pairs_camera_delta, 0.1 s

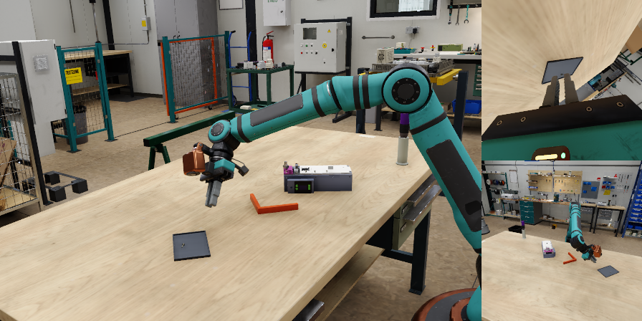R -86 122 1346, -17 89 -43, 63 -24 -74, 11. Base. Camera 1361, -5 -95 -30

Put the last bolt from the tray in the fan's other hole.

position x=-37 y=+27 z=-50 rotation rx=+0.0 ry=-16.2 rz=+9.7 | base forward=+0 left=+0 turn_left=+0.0
